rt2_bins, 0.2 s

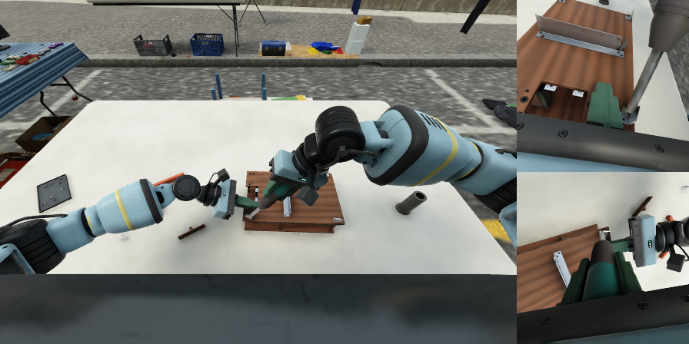R 391 -40 225, 1 43 -90, 0 90 43, 32. L 430 12 94, 1 -89 -46, -100 0 -2, 0. Base. Camera 152 0 611, 62 0 -78, 0 -100 0

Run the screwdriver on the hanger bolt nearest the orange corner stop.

0 128 132 131 120 128 128 255 128 128 128 128 128 128 254 128 128 128
